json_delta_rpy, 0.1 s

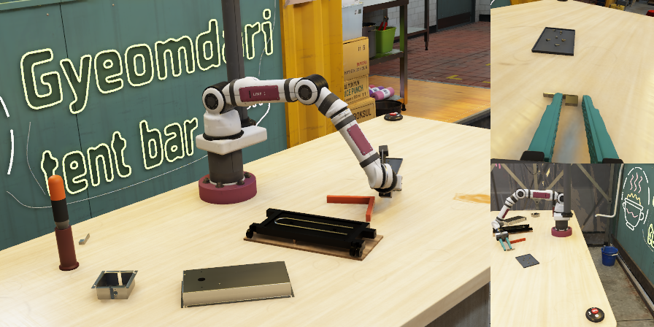R 368 298 14, -43 78 -46, 87 49 -1, 28. Camera 1545 -1274 748, -72 63 -31, 67 74 -7

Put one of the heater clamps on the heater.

{"arm": {"grip": 0.00}}
